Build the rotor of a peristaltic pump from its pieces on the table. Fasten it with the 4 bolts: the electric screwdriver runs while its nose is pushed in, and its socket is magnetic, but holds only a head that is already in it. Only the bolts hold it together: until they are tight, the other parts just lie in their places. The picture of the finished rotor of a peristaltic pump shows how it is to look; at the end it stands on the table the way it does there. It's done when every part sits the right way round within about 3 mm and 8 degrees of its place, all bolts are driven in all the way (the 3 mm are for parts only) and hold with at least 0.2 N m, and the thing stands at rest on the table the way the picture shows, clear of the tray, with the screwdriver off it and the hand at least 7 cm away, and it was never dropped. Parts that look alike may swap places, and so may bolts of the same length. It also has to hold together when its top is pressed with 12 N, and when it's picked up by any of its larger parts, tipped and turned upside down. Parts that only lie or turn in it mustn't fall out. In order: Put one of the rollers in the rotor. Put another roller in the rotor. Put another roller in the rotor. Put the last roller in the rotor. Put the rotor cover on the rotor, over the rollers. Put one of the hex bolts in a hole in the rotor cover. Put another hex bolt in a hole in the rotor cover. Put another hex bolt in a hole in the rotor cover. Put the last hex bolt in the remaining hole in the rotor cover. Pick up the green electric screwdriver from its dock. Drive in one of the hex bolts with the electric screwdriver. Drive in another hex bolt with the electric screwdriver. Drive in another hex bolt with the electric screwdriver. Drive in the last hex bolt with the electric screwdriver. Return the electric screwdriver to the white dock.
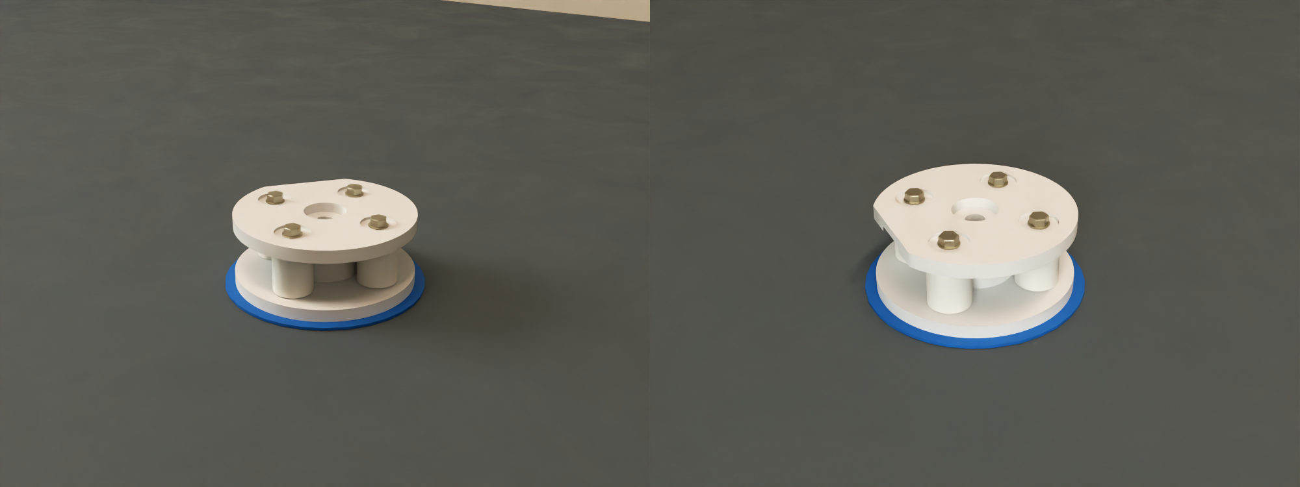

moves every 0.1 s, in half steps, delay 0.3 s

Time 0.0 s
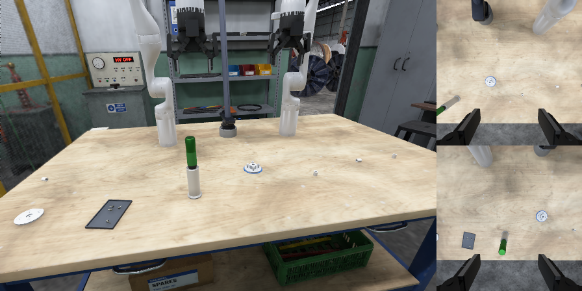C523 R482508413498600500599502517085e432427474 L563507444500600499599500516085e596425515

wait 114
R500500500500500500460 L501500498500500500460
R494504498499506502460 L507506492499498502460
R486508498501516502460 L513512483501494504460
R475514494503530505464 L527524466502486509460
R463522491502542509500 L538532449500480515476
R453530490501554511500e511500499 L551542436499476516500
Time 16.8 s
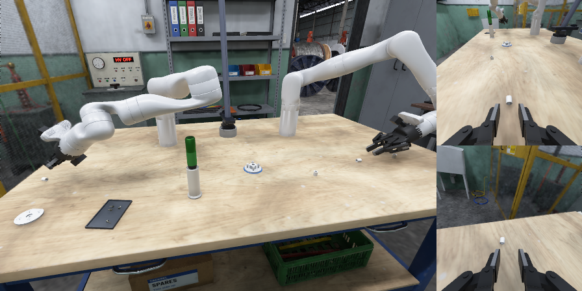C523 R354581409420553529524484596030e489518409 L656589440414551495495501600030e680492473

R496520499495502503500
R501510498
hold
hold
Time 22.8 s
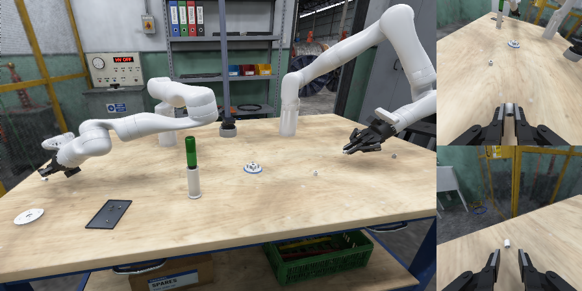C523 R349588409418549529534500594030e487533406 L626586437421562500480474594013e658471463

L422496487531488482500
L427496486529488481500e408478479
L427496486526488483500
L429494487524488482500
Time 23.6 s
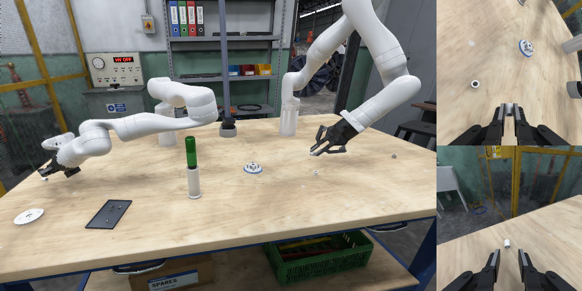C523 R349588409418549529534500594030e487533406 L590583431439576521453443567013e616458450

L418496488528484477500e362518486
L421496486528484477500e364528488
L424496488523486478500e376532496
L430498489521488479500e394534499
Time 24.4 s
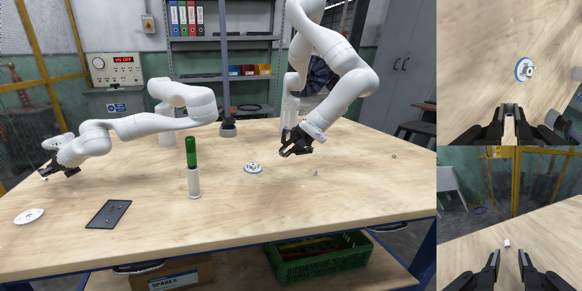C523 R349588409418549529534500594030e487533406 L558581425458582540423445532013e569464446

L433506488518486481500
L442514491517488484500
L462522493511492491500
L480524496507496498500
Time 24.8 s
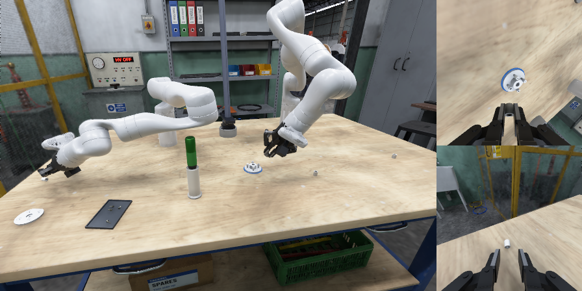C523 R349588409418549529534500594030e487533406 L543580423467581548413454517013e555470446

L495520496501498502500
L501512498
hold
L500502500
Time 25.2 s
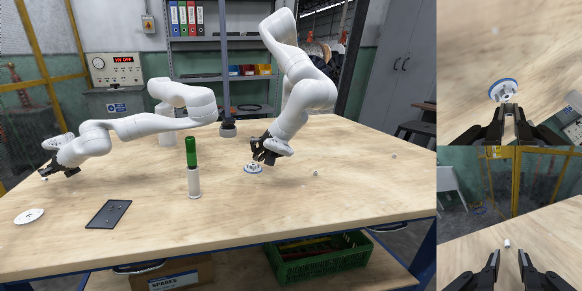C523 R349588409418549529534500594030e487533406 L534584421471579554408461508013e550479444

hold
hold
hold
hold
hold
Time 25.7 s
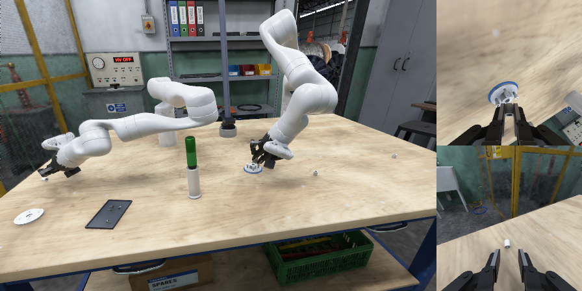C523 R349588409418549529534500594030e487533406 L534586421470579553409460508013e550479443

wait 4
L500504500
L498510499
L498512499e492510498
L496510499498500501500
L496510499
L498510499
L499510498
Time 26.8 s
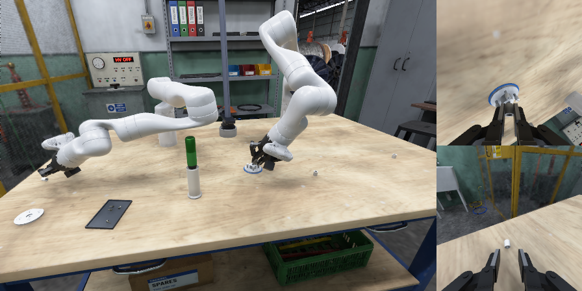C523 R349588409418549529534500594030e487533406 L534588421470579553409460508013e550481442

L499508498
L500506500
L500504500
L496502501
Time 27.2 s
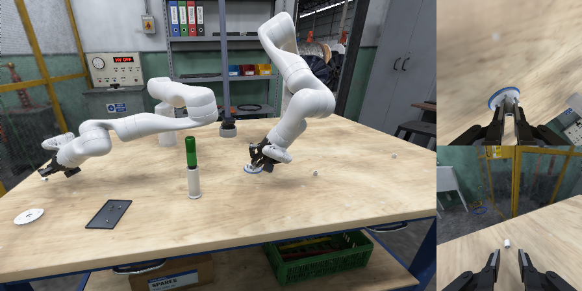C523 R349588409418549529534500594030e487533406 L533590420469579552409459508013e549482442

L494502500
L493502502
L491502502499500496500
L489500503497500482500
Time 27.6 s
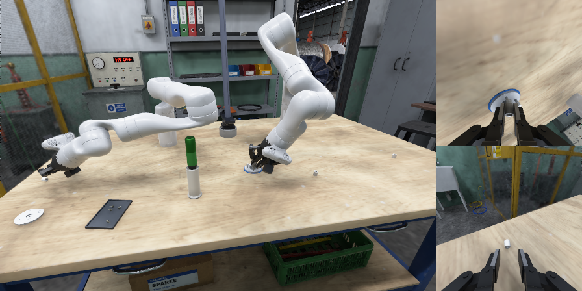C523 R349588409418549529534500594030e487533406 L533590420469579552409459508013e549482442

L487500502496500472500
L485502502497500468500
L487502502499500470500
L487502500497500470500e448522528
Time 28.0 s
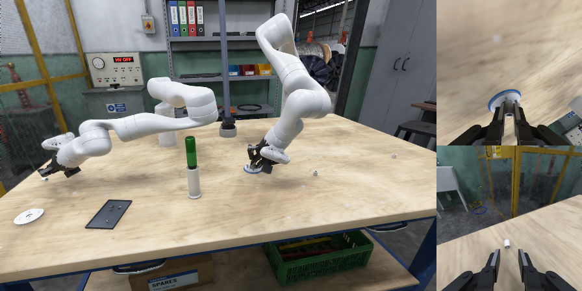C523 R349588409418549529534500594030e487533406 L532591420474582552407465508013e546482444

L489504501495500474500
L493504502498500480500
L496506501499500489500
L498508501499500496500
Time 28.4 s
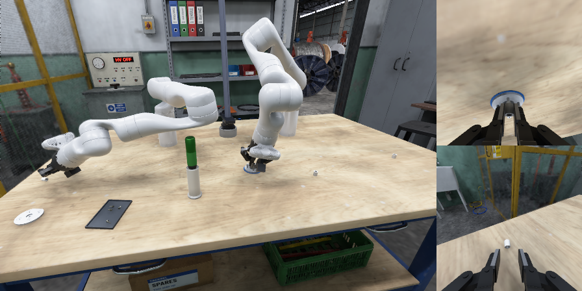C523 R349588409418549529534500594030e487533406 L531591420495586550401489509013e535485450

L500510500
L499510502500500500500
L498510501
L498510501
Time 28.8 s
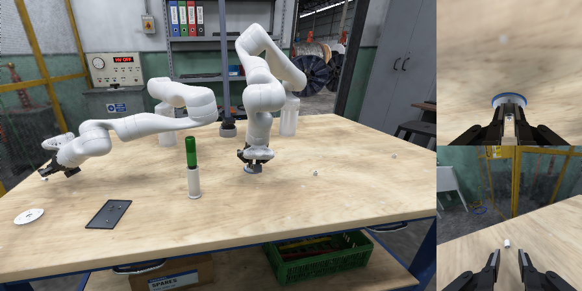C523 R349588409418549529534500594030e487533406 L530592421504587549400500509013e531488452

L499510502
hold
hold
hold
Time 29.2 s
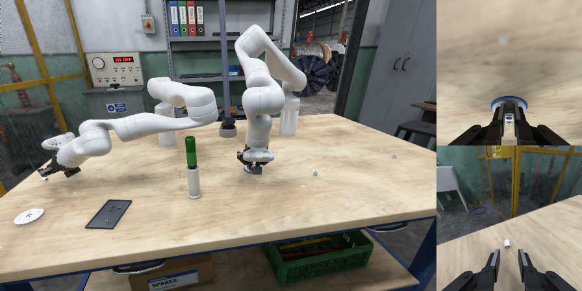C523 R349588409418549529534500594030e487533406 L530594420505587549400500509013e530489452

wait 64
L499504502500500500514
L499504502500500500511
hold
hold
L501496498
L501488498
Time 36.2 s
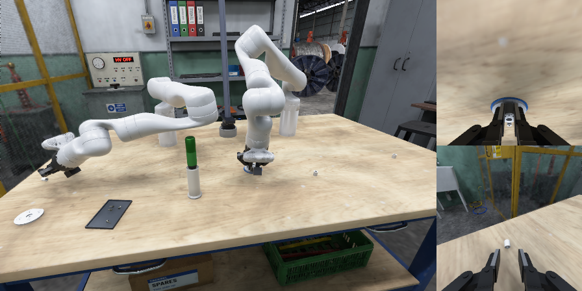C523 R349588409418549529534500594030e487533406 L530595421504587549400500509016e530489451

L501480498
L502470499
L510464501500500500506
L525462506498502501500
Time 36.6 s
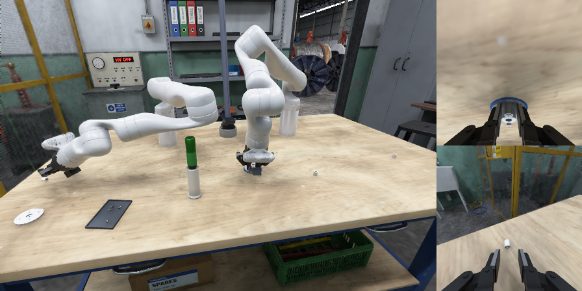C523 R349588409418549529534500594030e487533406 L530594421504587549400500509024e530489452

L546468508497506503500e511460518
L569480513494510506500
L590490515492512506500
L602492516492514506500
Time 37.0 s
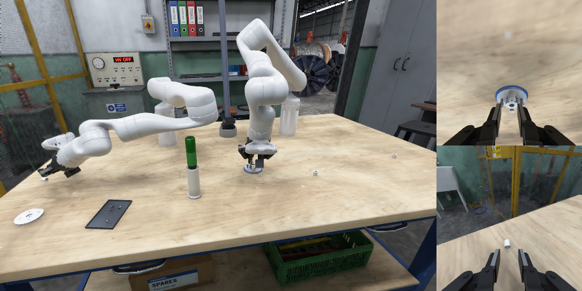C523 R349588409418549529534500594030e487533406 L533587421504587548400500509031e532483453

L605494519491516508500e536452511
L607496520489514507500
L606496517490514505500
L603494519490516505500
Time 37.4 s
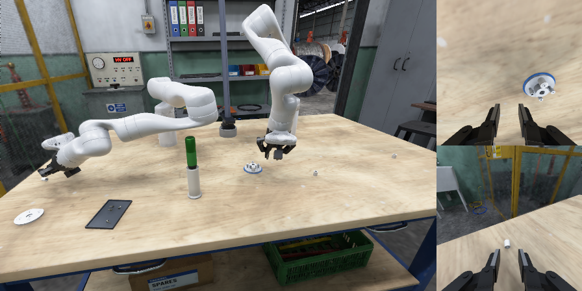C523 R349588409418549529534500594030e487533406 L551584424504590544402495518030e538473456

L605494519490516505500e549462502
L607496520491514503500
L605498519491514503500
L606496517490516505500
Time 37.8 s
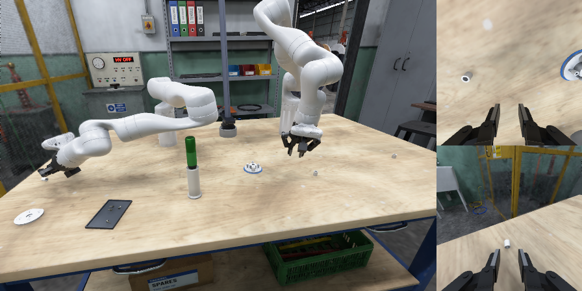C523 R349588409418549529534500594030e487533406 L574583428503593537405491529030e549463457

L606496517490516505500e563474498
L607498520489514503500
L605500519491514503500
L605498519491516503500
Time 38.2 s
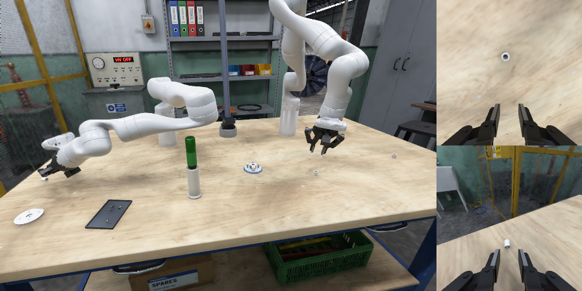C523 R349588409418549529534500594030e487533406 L597583433502596530409490541030e562455457

L603498519491516503500e573484501
L603496519489514501500
L606496517489514501500
L606494515489516503500
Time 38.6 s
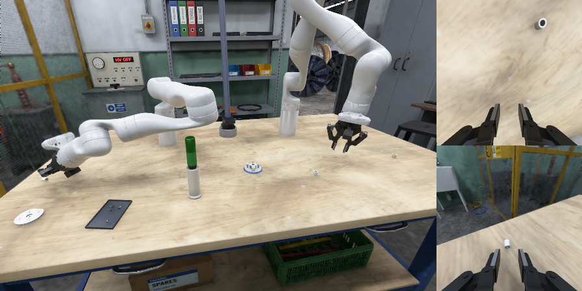C523 R349588409418549529534500594030e487533406 L620583437502597522415490552030e578451456

L604496517491516503500e582496506
L604496517491516502500
L605498519489514501500
L607498520489514501500
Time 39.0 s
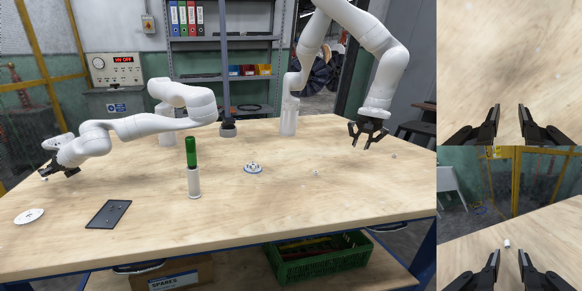C523 R349588409418549529534500594030e487533406 L643582441502599515422492562030e596448457

L604498517489516501500e583508515
L595504516491514502500
L579512516493512502500
L557518511494508500500
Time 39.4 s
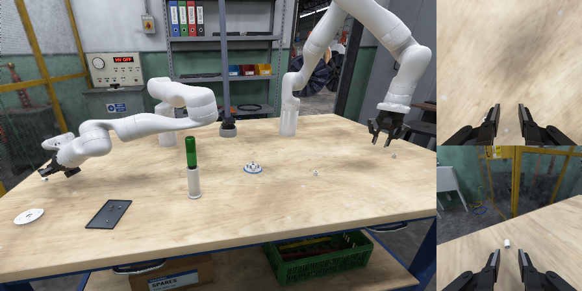C523 R349588409418549529534500594030e487533406 L666582445502600507430496571030e614448460

L534520506496504499500
L516518503498502499500
L504514501
hold
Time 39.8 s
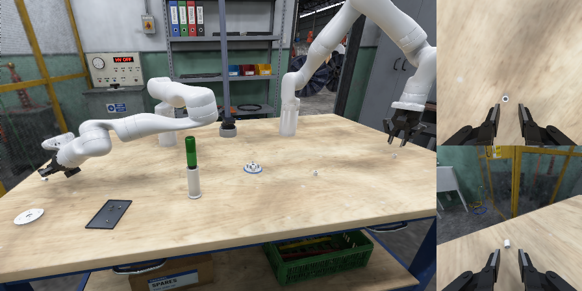C523 R349588409418549529534500594030e487533406 L683584448501600502437499577030e629451462

hold
hold
hold
hold
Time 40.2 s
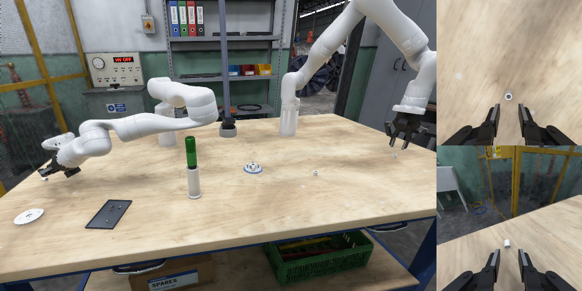C523 R349588409418549529534500594030e487533406 L685587448501600501437500578030e632453462

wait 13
L500504500
L500508500
L500518500
L501526498
L499534498
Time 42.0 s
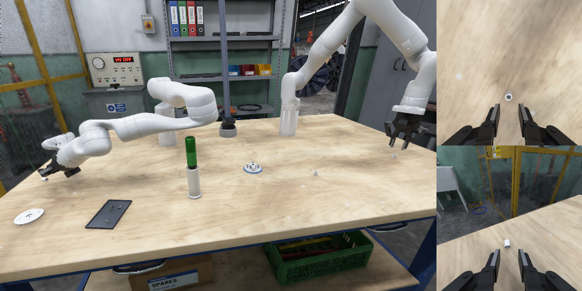C523 R349588409418549529534500594030e487533406 L685587448501600501437500578030e631453462

L499534498e511518485
L500532500
L500524500
L500514500
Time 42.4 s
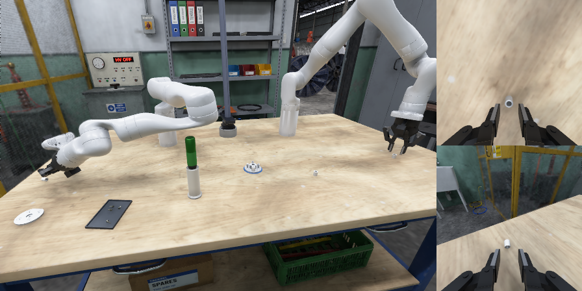C523 R349588409418549529534500594030e487533406 L685593448501600501437500578030e634455460

L500508500
L500504500
hold
hold
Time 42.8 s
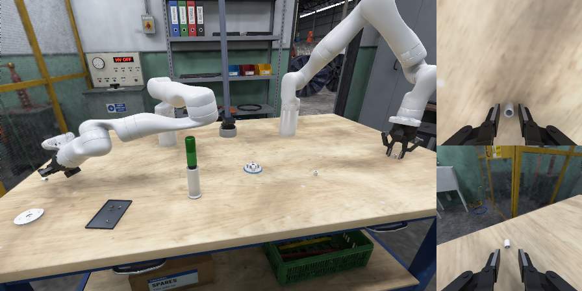C523 R349588409418549529534500594030e487533406 L685598447501600501437500578030e636458458

L500502500500500500470
hold
hold
hold
hold
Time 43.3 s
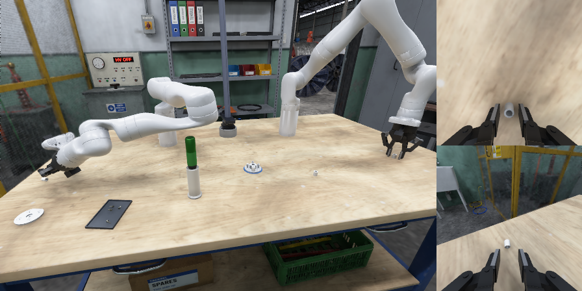C523 R349588409418549529534500594030e487533406 L685598447501600501437500578030e636458458

hold
hold
hold
hold
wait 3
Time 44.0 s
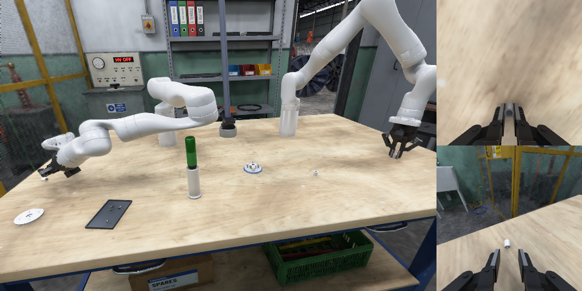C523 R349588409418549529534500594030e487533406 L685598447501600501437500578013e636458458

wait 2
L499498502
L499490502
L498474499
L496460499
L482458497502502501500
L464462493504506501500
L439472488506510500500e439478496
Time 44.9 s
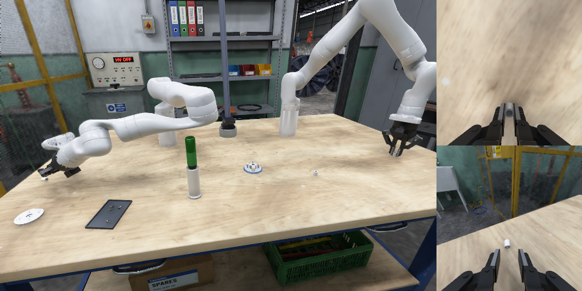C523 R349588409418549529534500594030e487533406 L685594447501600500437500578013e635457459

L421482486507512498500
L407492484506514500500
L402496485508514500500e427484493
L400496486508516500500
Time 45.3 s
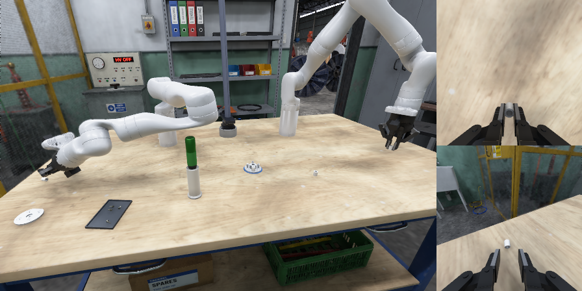C523 R349588409418549529534500594030e487533406 L675587446501600503441498581013e626451461

L396496485508516500500
L398496484508516500500e426492496
L397496481510514503500
L400496478510514503500
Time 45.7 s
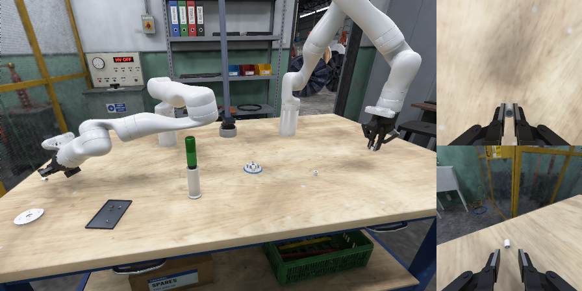C523 R349588409418549529534500594030e487533406 L654586443502600508451494587013e611447460

L401496476508516502500
L398496478508516502500e434504499
L398498479508514502500
L398500479508514502500
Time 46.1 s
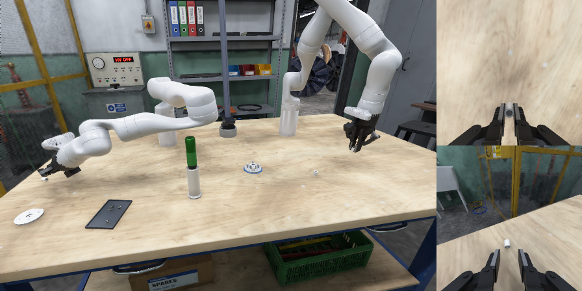C523 R349588409418549529534500594030e487533406 L632585439502599514461488591013e596446460

L396498483510516503500
L397496488510516503500e443508504
L398496492508516502500
L398498492507514504500
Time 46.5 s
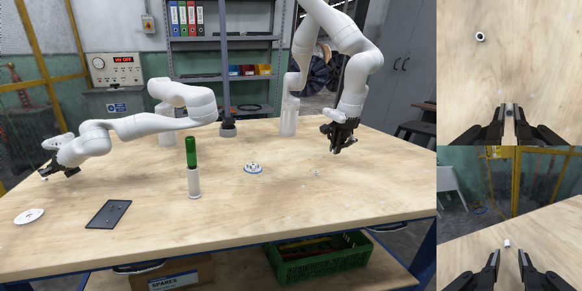C523 R349588409418549529534500594030e487533406 L610584434503598519471482594013e582447461

L396496492507514504500
L396496492509514505500e452516500
L397496490509514505500
L399498488509514505500
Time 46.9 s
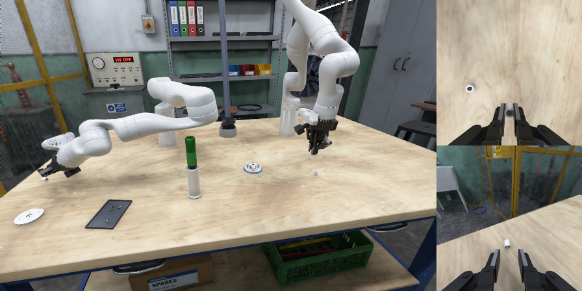C523 R349588409418549529534500594030e487533406 L588583432503597525482476595013e571448462

L397498488509516505500
L398498486509514505500e455530491
L398498484507514504500
L408504487508512507500
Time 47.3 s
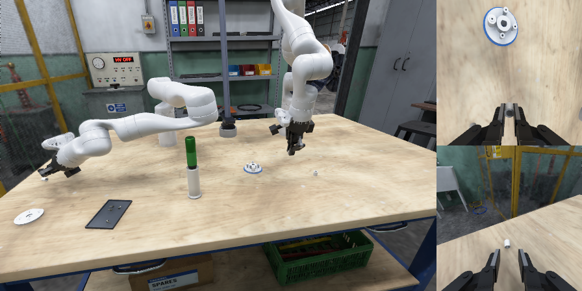C523 R349588409418549529534500594030e487533406 L566582430504595531494470595013e561452462

L424512489509510505500
L448520493507506504500
L468524496506504502500
L486524498506502502500
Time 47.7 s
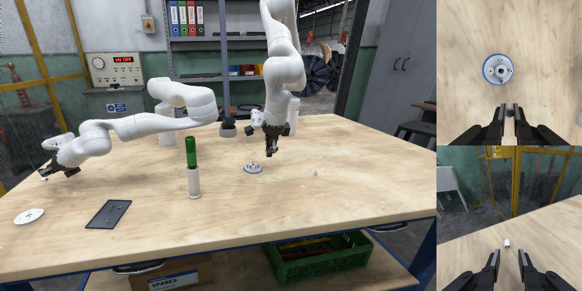C523 R349588409418549529534500594030e487533406 L546582427505593536504464593013e552459459

L496518499
L501510498
hold
hold
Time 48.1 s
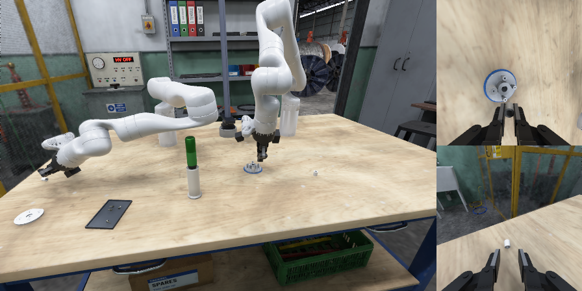C523 R349588409418549529534500594030e487533406 L539587427505591540508459591013e548466454

hold
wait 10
L500504500
L500508500501500498500
L499512502
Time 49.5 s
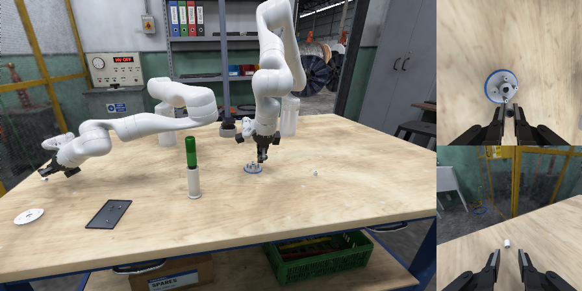C523 R349588409418549529534500594030e487533406 L539587426504592540508460591013e548467454

L499512502e487508500
L500512500499500498500
L502510501
L500508500
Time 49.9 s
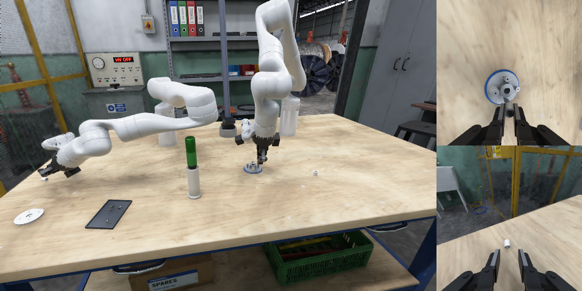C523 R349588409418549529534500594030e487533406 L539589426505591540507459591013e548468453

L500506500
L499506502
hold
L501502504
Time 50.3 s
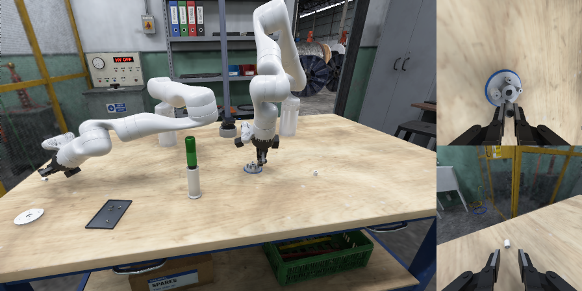C523 R349588409418549529534500594030e487533406 L539591427506591540507460591013e546469453

L501500504
L500500506
L500500508494500500500
L501500511481500501500
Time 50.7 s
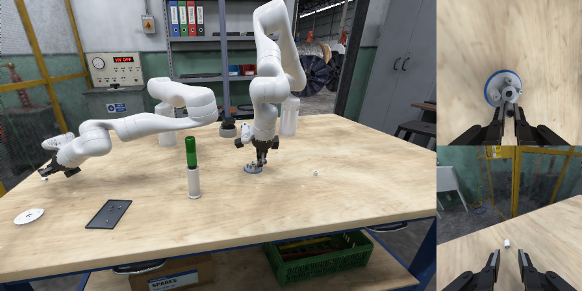C523 R349588409418549529534500594030e487533406 L539592427506592540507460591013e546469453

L500500513472500502500
L500500513470502501500
L501502511470502501500
L499502510470500501500
